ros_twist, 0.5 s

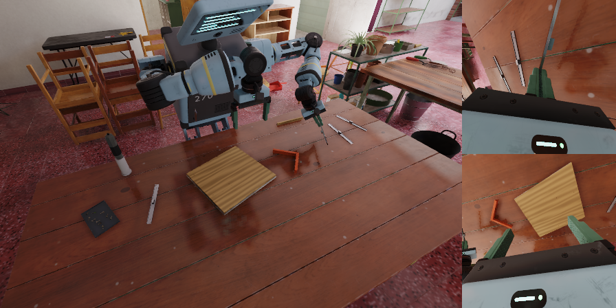R 481 6 332, 0 0 -100, 0 -100 0, 110. L 347 512 92, 28 48 -83, -42 -72 -55, 3. Base. Camera 1071 -325 766, -69 29 -66, 41 91 -3

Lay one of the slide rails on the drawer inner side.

right_twist: {linear: {x: 0.013, y: 0.020, z: -0.034}, angular: {x: 0.48, y: -0.01, z: -0.01}}
right_gripper: {position: 0.080}
left_twist: {linear: {x: 0.020, y: -0.114, z: 0.036}, angular: {x: -0.37, y: 0.01, z: 0.11}}
left_gripper: {position: 0.000}
cmd_vel: {linear: {x: 0.000, y: 0.000}, angular: {z: 0.000}}
